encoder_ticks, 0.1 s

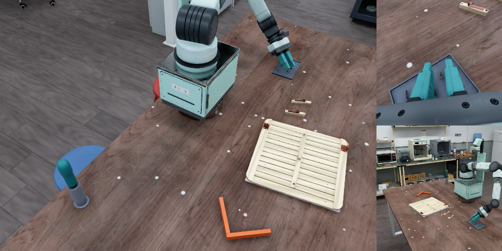R joints -102 76 -30 87 -28 45 -44, 235 409 41, 74 -30 -60, -38 -93 0, 23. Camera 485 -836 903, -37 57 -73, 84 54 0
882,2917,1708,3042,1732,2554,1544,23

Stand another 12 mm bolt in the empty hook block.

877,2932,1705,3032,1730,2561,1553,23
